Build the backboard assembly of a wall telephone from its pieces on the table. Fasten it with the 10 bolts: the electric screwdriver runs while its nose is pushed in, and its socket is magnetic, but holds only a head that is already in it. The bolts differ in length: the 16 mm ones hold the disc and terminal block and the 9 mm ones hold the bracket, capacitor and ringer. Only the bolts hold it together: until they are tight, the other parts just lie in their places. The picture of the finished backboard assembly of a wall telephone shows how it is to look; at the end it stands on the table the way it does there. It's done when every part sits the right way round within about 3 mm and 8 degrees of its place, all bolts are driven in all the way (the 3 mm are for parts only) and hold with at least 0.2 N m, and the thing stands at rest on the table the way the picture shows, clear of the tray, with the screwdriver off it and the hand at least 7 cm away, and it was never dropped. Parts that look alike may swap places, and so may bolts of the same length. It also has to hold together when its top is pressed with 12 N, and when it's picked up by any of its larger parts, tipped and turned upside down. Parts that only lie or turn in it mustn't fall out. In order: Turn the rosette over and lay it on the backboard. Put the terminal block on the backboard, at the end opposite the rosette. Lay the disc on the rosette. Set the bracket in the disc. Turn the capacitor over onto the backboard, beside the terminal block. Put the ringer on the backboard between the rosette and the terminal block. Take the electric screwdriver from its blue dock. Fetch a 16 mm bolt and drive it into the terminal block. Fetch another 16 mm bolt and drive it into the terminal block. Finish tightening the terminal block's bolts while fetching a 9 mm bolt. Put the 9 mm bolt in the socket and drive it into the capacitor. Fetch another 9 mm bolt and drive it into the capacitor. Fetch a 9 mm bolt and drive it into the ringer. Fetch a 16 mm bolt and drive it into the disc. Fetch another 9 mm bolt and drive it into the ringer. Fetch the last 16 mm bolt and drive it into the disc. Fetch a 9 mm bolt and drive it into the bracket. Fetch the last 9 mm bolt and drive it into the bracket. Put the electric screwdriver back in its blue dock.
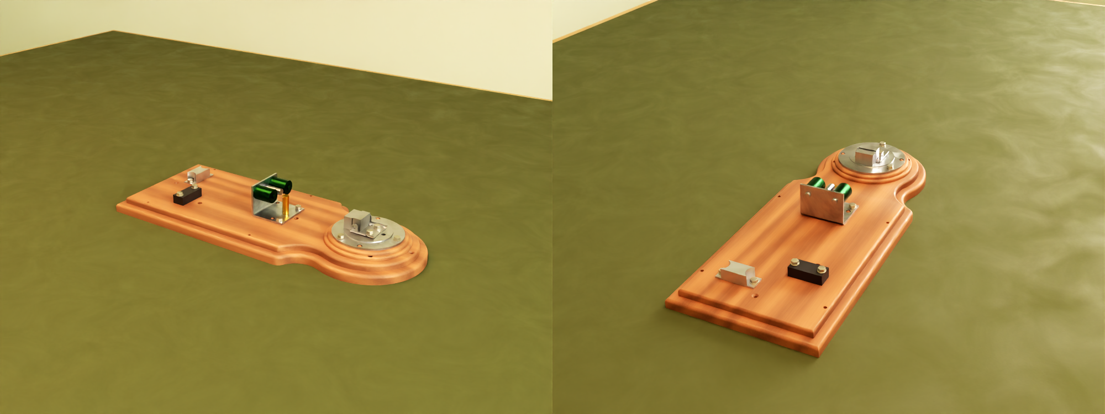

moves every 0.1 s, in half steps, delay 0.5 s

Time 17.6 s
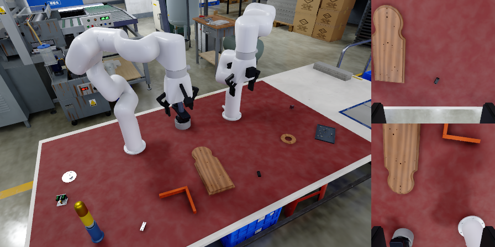C536 R488623436500600500408500460089e394576484 L556622467500600500592500540089e584576567

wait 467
R501500498500504500460 L503502500500498500500
R504504495502516497460 L517514498500486500500
R509510492504532491460 L535530494500472500500
R514516485508550486460 L553544493498458499500
R516518482509564484460 L565554494498446499500
R519522479512572481460 L574560496498440499500
R522524481515576481460 L574562496498438499500
R522522481519576482460 L571564496498436499500
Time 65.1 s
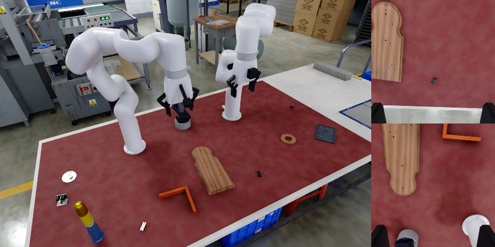C536 R489624435503600502404503471075e394576485 L559625466500600500587500550089e584576568

R524522485522576481462 L571566499498434499500
R524522485523574483500 L573568503498436499500
R524520488527572485500 L577572508500436497500
R524522491531572486500 L576572513500434497500
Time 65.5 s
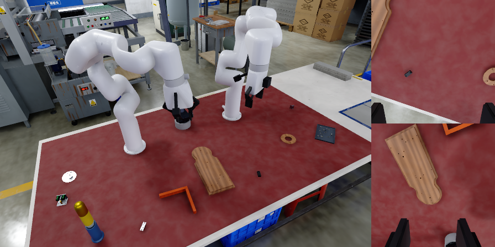C536 R493628431517598505404516524038e394576487 L574637465501600500558500582089e582577571

R525522494532570484500 L573566513498436496500
R523522493537570485500 L575566517500434497500
R522522494539570485500 L571566522500434497500
R522522494543568487500 L571564529500434497500
